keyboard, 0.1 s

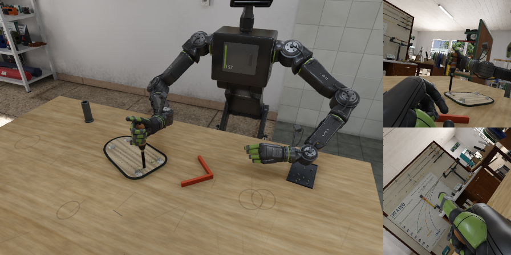R -163 505 730, 23 -6 -97, -97 -13 -22, 0, tips 66 95 80, 21 41 78, 5 35 71, -11 36 73, -29 50 77. L 218 639 841, -73 43 53, 68 52 52, 3, tips 18 -34 107, 18 -60 108, 6 -44 74, -10 -40 66, -22 -39 60. Base. Camera 728, 0 54 84, 100 0 0

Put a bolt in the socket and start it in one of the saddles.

R> a4 f1 w6 L> x1
